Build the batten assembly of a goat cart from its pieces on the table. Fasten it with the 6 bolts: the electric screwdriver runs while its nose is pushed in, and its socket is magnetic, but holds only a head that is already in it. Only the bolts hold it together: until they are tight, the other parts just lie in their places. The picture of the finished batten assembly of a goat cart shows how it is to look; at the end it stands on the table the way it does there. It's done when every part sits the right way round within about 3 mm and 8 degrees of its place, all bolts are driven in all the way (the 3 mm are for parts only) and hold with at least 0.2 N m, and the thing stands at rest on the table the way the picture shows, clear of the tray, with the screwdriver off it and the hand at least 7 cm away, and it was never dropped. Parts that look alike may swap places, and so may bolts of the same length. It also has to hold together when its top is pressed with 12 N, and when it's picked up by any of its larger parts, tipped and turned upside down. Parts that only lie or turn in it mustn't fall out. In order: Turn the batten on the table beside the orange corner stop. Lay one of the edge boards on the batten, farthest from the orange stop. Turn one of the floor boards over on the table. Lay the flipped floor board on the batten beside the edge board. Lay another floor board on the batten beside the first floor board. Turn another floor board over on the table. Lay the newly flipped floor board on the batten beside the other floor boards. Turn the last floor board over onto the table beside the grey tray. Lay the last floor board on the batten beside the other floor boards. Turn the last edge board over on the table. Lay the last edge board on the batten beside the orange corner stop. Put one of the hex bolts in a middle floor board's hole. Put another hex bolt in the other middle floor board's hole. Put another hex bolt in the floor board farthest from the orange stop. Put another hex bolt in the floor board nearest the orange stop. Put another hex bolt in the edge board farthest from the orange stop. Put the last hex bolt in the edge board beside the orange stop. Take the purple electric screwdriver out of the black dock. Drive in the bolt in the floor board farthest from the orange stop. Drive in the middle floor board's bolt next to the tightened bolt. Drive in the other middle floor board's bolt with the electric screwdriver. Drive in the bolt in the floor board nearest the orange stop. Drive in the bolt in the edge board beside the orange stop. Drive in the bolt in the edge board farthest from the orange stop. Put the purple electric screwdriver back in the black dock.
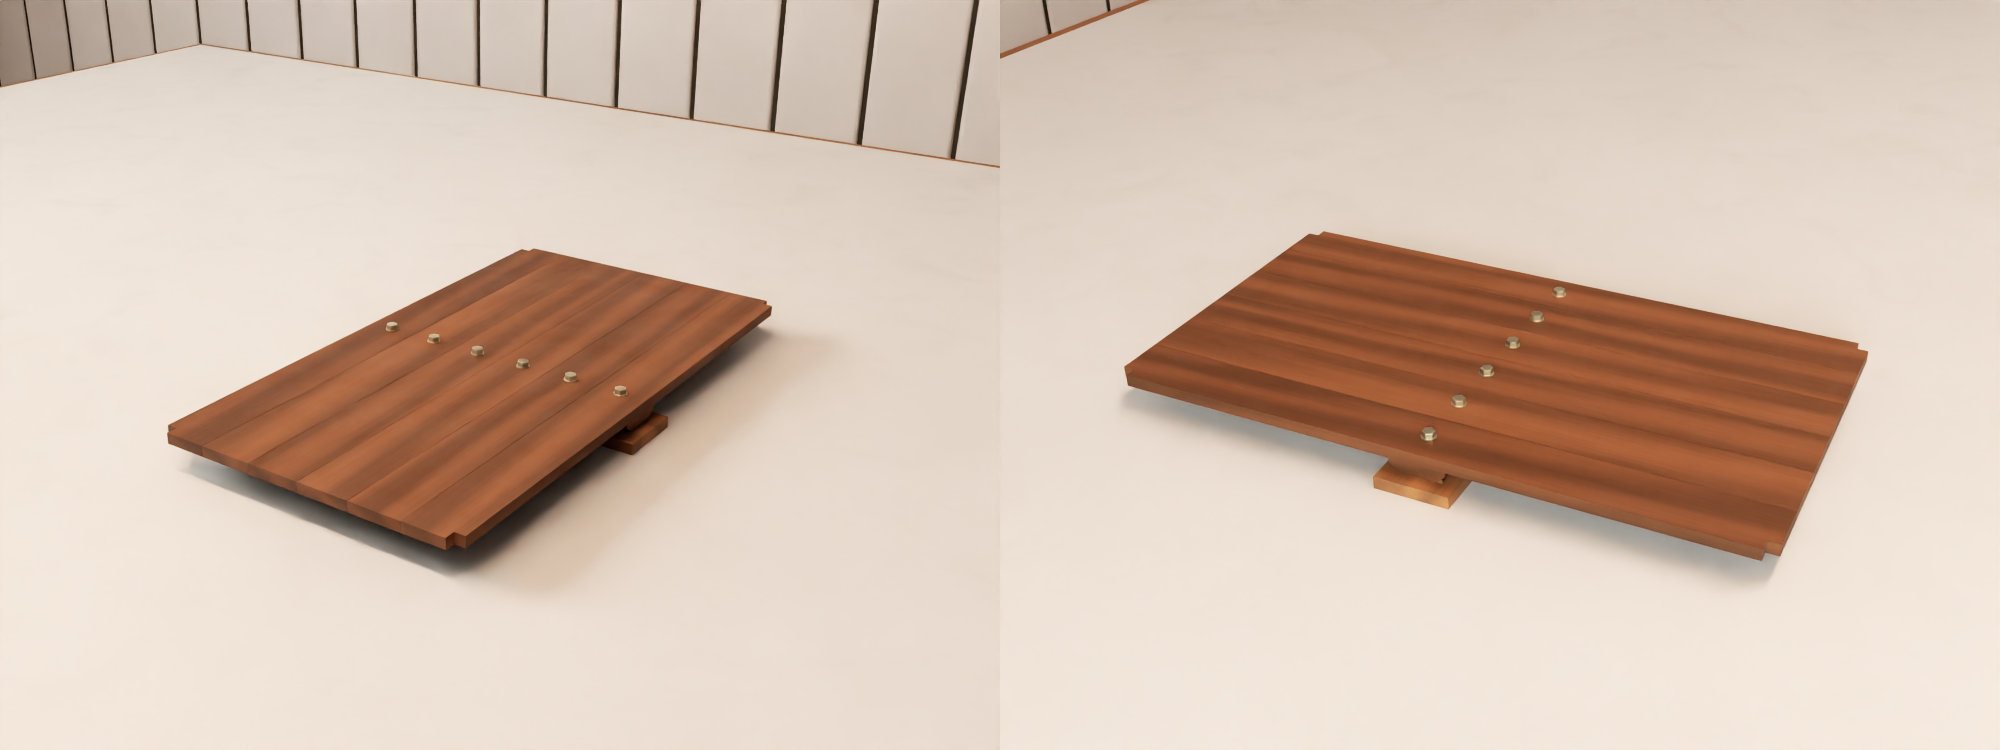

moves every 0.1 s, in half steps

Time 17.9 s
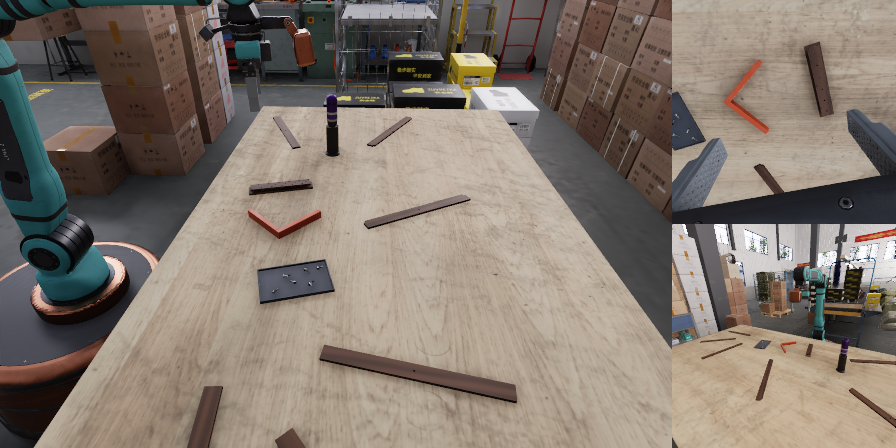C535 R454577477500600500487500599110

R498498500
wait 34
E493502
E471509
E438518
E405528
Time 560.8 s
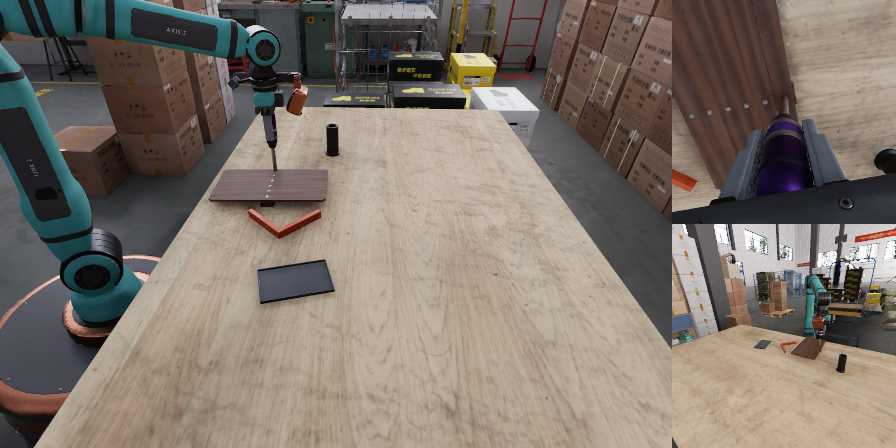C535 R453614515501600501499499600033

R498524498
hold
R498524498
hold
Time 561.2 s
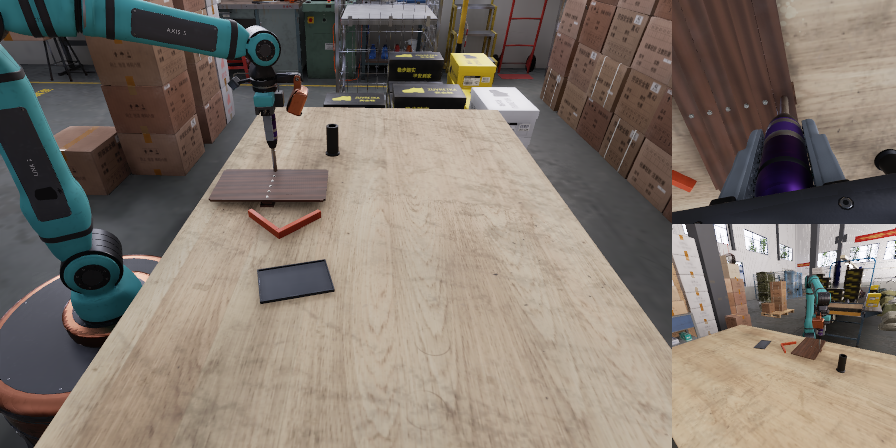C535 R453614515501600501499499600033

hold
hold
R498524498
hold
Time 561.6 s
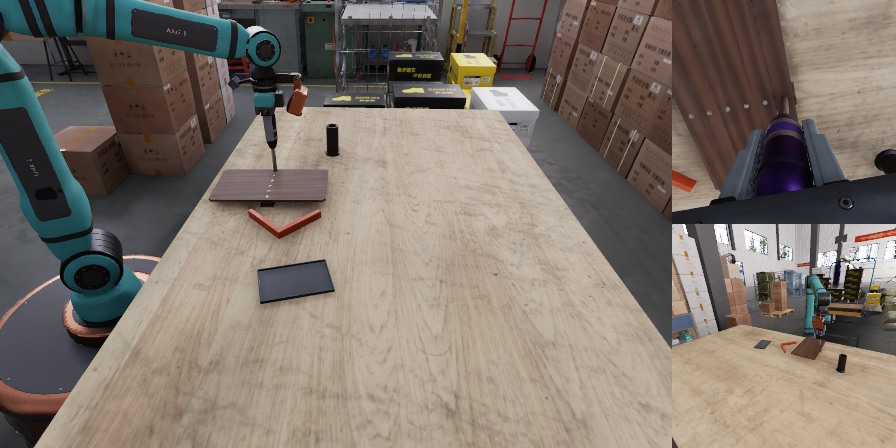C535 R453614515501600501499499600033

R498524498
hold
hold
R498524500
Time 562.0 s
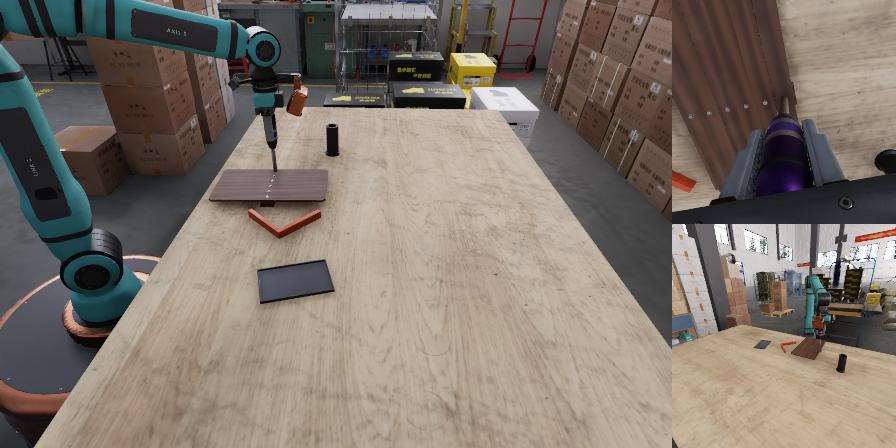C535 R453614515501600502499498600033

hold
R498524498
R498524498
hold
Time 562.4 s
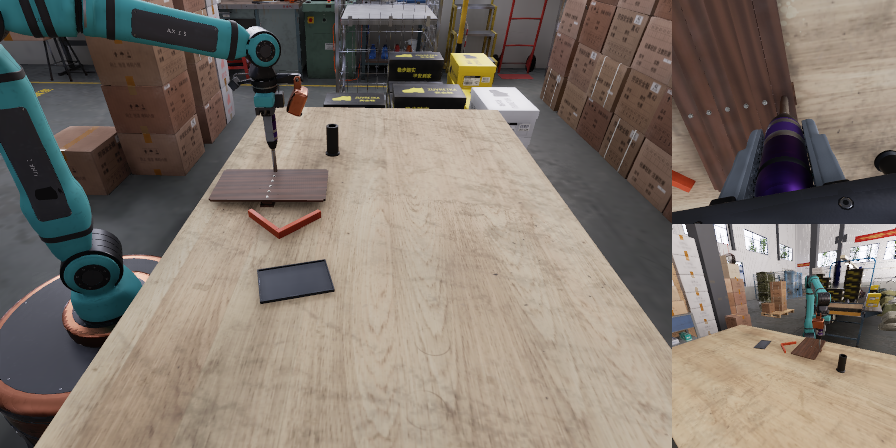C535 R453614515501600501498499600033

hold
hold
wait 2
R498516498
R498500498
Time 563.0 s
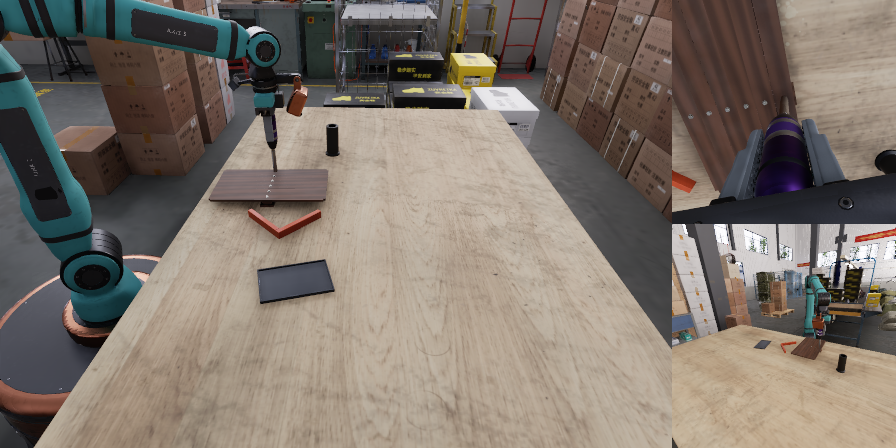C535 R453614515501600501499499600033

R498492498
R496494498
R496500498
hold
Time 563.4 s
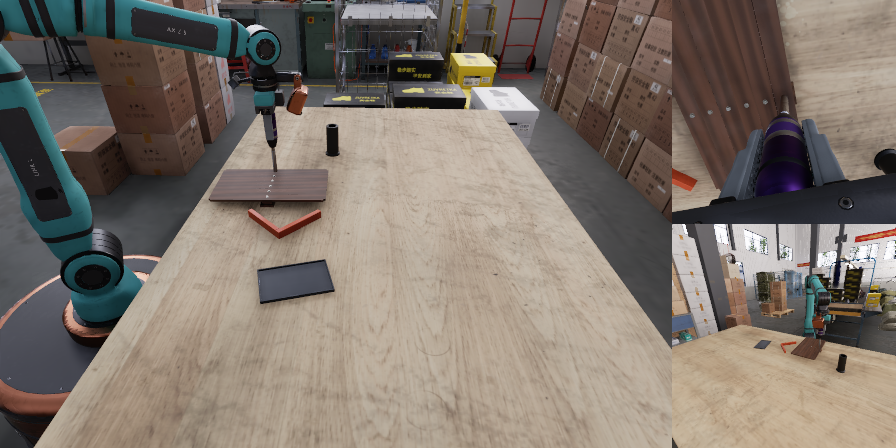C535 R453613515501600501499499600033

hold
hold
hold
hold
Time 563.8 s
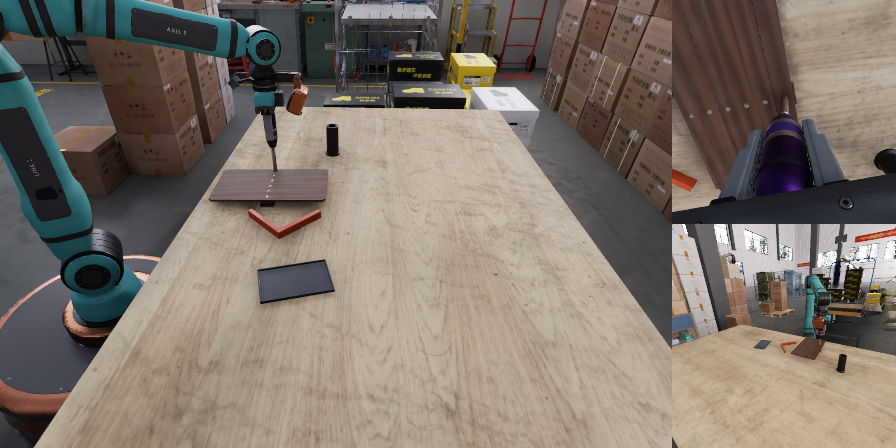C535 R453613515501600501499499600033

hold
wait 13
R498498494504502500500
R496496488508502500500
R496496482516500500500
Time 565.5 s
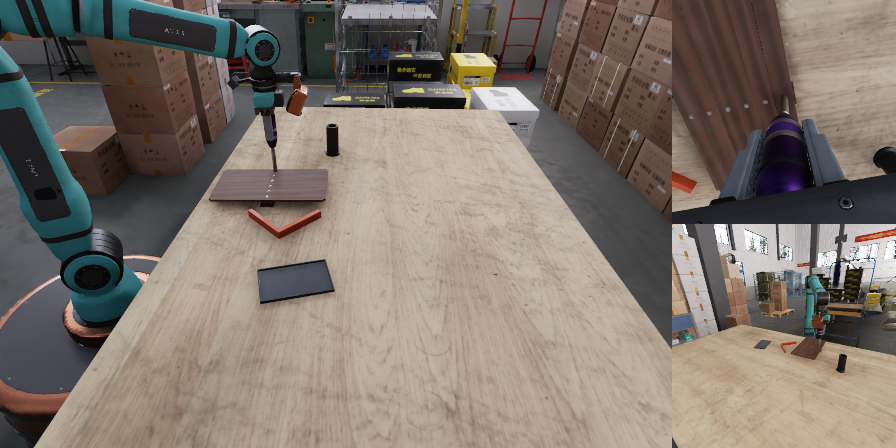C535 R453613514501600505500495600033

R496498476522500498500
R496498470528500500500
R496500466530500500500
R496502464532500500500
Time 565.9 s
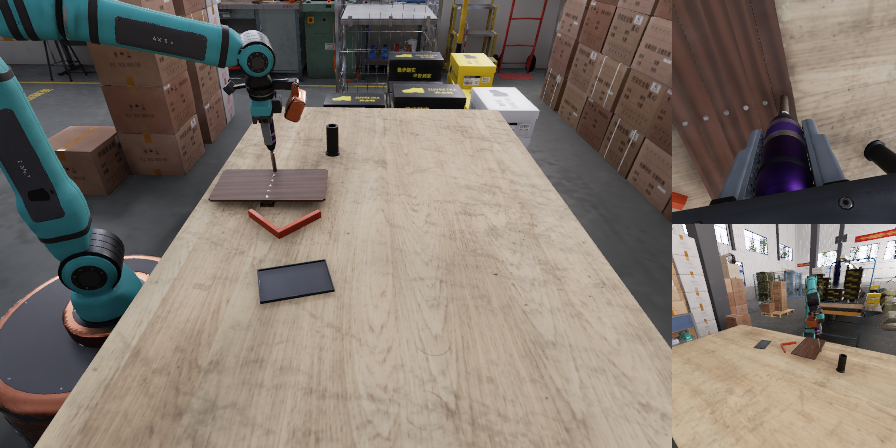C535 R453614509501597522500478597033

R496504464532500498500
R496504468528500498500
R498502474522500498500
R498502480518500500500
